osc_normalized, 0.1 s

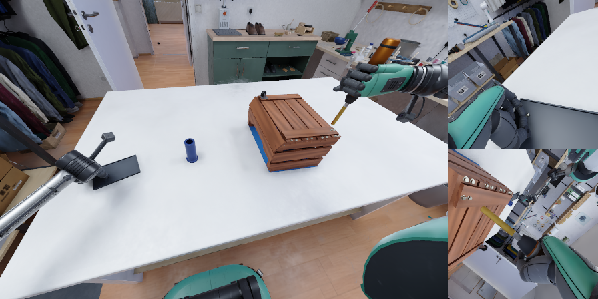R 521 -461 1074, 96 27 -11, -29 95 -13, 0, tips 34 64 102, 20 39 66, 5 38 66, -9 34 62, -22 32 59. L 555 322 759, 22 -6 -97, -51 -86 -6, 0, tips 18 -39 106, 19 -52 108, 7 -45 64, -10 -42 58, -21 -41 52. Base. Head -14 37. Camera 162 -21 1244, 65 -19 -74, -23 -97 4

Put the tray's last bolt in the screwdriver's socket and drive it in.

[0.058, 0.100, 0.019, 0.034, -0.005, 0.021, 1.00, 0.000, 0.000, 0.000, 0.000, 0.000, 0.000, 0.000, 0.000, 0.000, 0.000, 0.000, 0.000, 0.000, 0.000, 0.000, -0.002, -0.008, 0.034, -0.006, 0.003, -0.007, 1.00, 0.000, 0.000, 0.000, 0.000, 0.000, 0.000, 0.000, 0.000, 0.000, 0.000, 0.000, 0.000, 0.000, 0.000, 0.000, 0.000, 0.000, 0.000, 0.000, 0.000]
